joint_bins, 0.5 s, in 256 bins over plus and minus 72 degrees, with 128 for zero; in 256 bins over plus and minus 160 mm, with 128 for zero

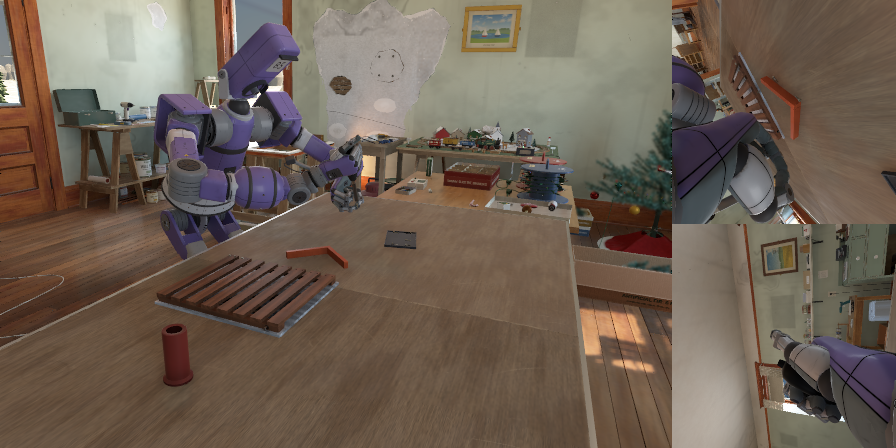R joints 101 35 -86 100 99 42 86, 593 32 1085, 3 75 66, 100 -2 -2, 0, tips 66 95 79, 21 34 77, 5 29 64, -11 29 62. L joints 76 43 -48 120 46 -51 -77, 581 61 882, 93 -8 -35, 21 91 36, 0, tips 17 -41 106, 19 -53 108, 7 -45 63, -10 -43 56. Torso joints 321. Base. Camera 1390 -1004 1237, -62 73 -29, 76 65 2

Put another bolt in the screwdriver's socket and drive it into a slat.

128 128 128 128 128 128 128 0 128 128 128 128 128 128 128 128 128 128 128 128 126 123 129 132 110 120 140 1 128 128 128 128 128 128 128 128 128 128 128 128 128 128 128 128
